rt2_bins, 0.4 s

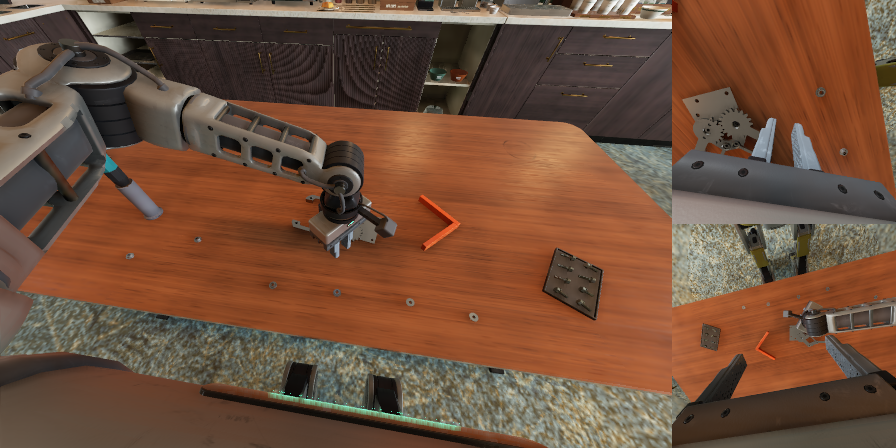R 337 -52 1238, -1 0 -100, 0 100 0, 110. L 372 37 837, 1 0 -100, -78 63 -1, 23. Base. Head 8 52. Camera 114 10 1247, 61 9 -79, 14 -99 0

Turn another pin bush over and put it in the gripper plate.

0 128 128 128 128 128 128 0 78 126 116 127 129 169 201 128 128 128 128 128
